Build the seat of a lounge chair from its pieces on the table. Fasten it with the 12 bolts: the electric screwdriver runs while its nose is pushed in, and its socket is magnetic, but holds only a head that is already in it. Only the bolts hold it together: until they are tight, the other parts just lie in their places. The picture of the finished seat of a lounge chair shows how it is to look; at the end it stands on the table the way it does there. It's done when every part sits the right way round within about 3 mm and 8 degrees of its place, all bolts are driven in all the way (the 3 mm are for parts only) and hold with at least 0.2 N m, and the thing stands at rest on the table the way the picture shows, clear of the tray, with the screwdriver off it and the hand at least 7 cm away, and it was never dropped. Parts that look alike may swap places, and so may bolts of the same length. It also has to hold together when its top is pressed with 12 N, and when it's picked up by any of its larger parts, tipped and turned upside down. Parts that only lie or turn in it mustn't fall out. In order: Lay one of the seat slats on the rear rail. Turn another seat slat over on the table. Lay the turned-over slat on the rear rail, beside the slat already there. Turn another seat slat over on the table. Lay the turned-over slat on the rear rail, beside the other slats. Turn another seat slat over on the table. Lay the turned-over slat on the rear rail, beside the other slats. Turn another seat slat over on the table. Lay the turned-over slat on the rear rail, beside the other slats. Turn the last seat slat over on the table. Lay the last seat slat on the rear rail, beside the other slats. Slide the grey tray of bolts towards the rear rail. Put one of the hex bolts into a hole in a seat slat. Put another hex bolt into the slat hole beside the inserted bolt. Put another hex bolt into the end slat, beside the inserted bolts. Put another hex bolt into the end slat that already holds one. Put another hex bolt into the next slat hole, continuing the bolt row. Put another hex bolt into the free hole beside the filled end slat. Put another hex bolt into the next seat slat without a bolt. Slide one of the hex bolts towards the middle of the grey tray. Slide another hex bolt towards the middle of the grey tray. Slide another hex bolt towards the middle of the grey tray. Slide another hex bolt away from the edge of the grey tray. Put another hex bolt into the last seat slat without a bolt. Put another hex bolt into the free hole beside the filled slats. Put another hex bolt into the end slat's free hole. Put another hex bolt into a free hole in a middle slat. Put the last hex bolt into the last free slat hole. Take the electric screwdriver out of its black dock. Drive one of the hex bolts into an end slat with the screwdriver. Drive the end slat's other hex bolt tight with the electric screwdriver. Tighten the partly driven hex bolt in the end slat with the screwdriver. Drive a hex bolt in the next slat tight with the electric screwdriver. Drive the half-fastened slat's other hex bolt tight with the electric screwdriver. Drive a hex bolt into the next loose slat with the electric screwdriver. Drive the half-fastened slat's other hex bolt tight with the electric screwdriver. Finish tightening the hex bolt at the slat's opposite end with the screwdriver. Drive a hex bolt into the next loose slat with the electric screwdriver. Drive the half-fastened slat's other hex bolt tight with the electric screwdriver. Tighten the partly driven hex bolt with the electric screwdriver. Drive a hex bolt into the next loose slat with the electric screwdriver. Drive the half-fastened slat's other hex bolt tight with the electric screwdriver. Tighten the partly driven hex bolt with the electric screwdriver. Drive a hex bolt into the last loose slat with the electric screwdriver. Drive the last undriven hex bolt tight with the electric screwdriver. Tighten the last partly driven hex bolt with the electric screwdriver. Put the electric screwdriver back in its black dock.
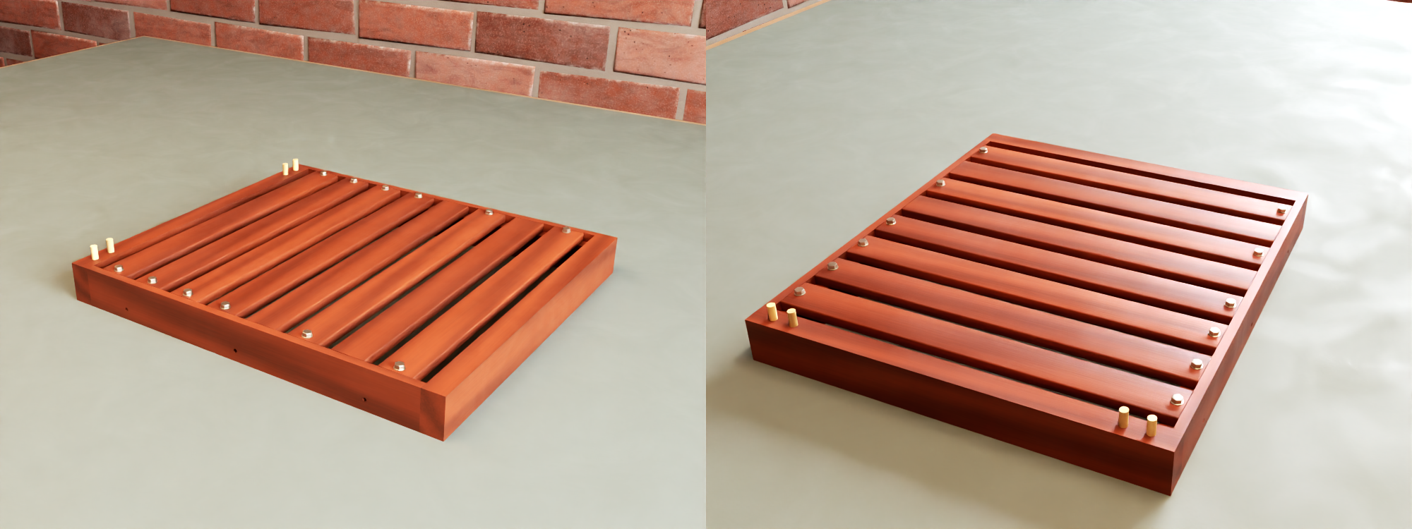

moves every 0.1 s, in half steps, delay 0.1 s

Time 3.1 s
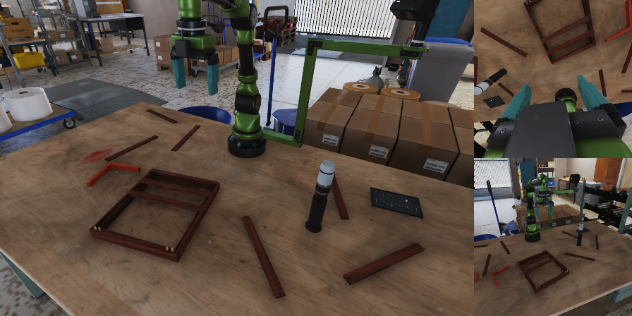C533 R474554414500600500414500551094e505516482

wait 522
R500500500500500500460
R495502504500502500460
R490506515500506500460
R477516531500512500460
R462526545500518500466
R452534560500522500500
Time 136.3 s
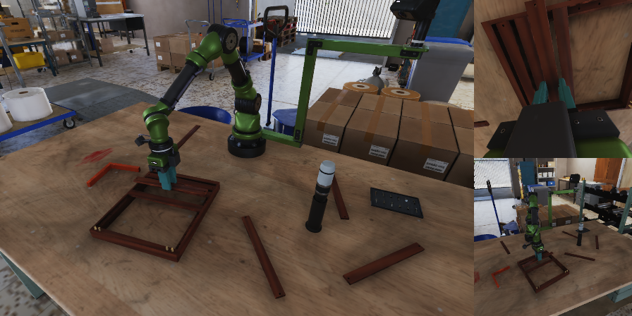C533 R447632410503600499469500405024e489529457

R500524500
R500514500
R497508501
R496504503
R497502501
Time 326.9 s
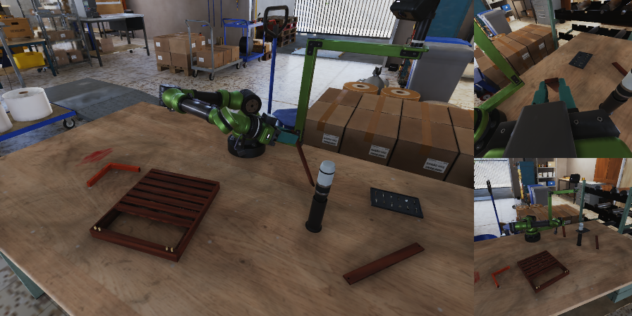C533 R541594422586541530533500406025e443574465

R438536476489500537500e510458512
R439538474487500536500
R444540477488500535500
R450542483488500535500
R454546484487500536500
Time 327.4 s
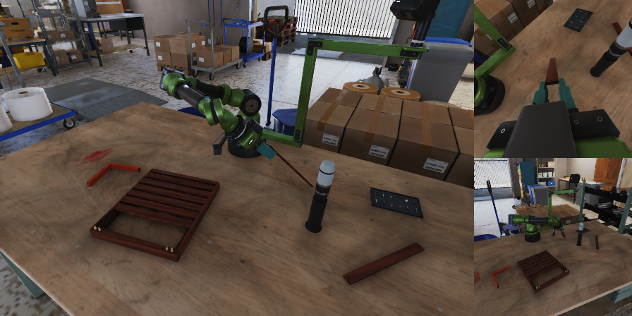C533 R525604415567570524533500406024e446562468

R456550485487500536500
R460556485488500535500
R464562487488500535500
R470566488487500536500
R475564491486500535500e519482485
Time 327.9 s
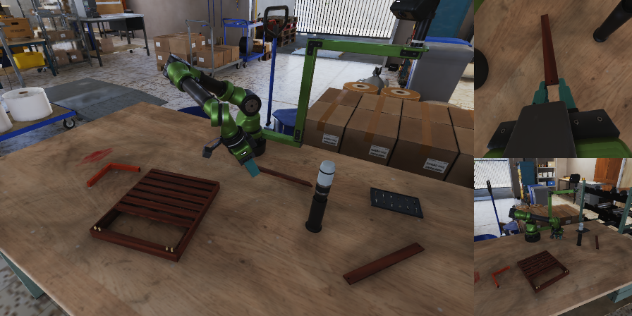C533 R513619411540590514533501405025e450553468

R482564495488500532500
R488566496490500531500
R492562498490500527500
R494554499492500523500
R498542499493500517500
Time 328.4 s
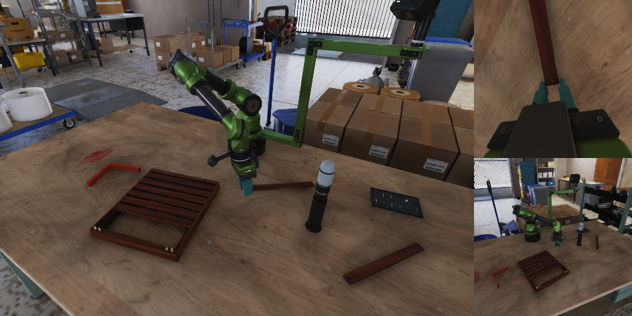C533 R508637409511599504533500405025e457548462

R500530500496500512500
R502520501498500508500
R502514501497500505500
R502508501
hold
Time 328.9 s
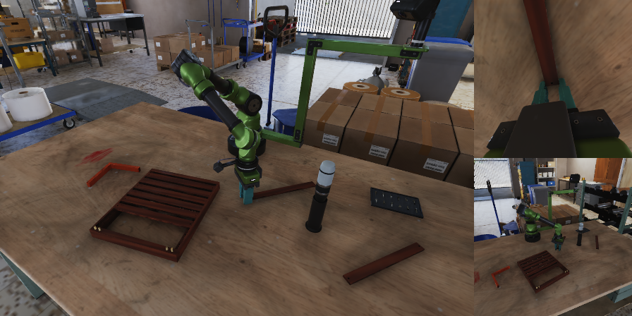C533 R508645409500600500533500405024e461548457

hold
hold
hold
R500500500501500498516
hold
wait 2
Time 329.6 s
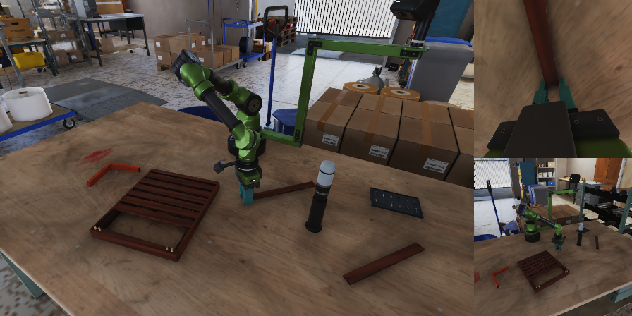C533 R508646409501600500533500405024e461548457

hold
hold
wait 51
R500498500
R499492502
R501484503
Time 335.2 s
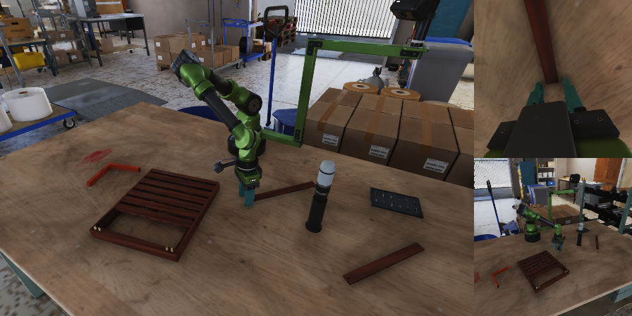C533 R508645409501600500533500405040e461548457

R502476501e500492509
R509468500
R522458505
R538450509
R558446515
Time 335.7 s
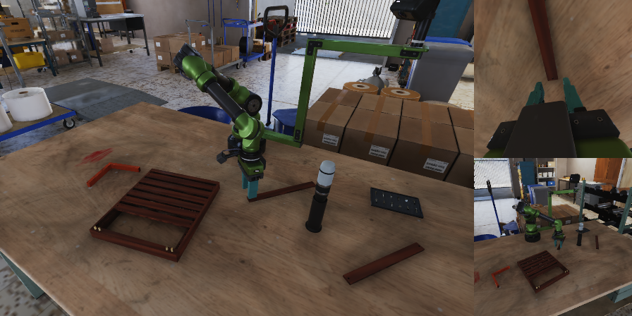C533 R512636410501600500533500405040e462544460

R576448520e532476490
R585456523
R582468525
R572480527
R558490527
